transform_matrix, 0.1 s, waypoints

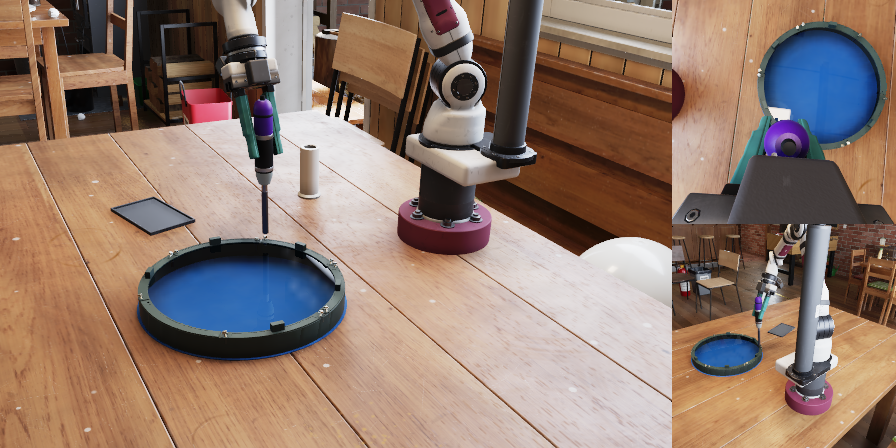R 341 -33 202, -3 41 -91, 100 3 -2, 30. Camera 787 1018 585, -44 -80 -41, -88 47 3
matrix: -0.023 0.999 -0.030 0.341 0.913 0.033 0.406 -0.033 0.407 -0.018 -0.913 0.202; gripper: 0.030

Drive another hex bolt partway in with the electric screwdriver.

matrix: -0.035 0.999 -0.019 0.335 0.909 0.039 0.416 -0.036 0.416 -0.003 -0.909 0.205; gripper: 0.000
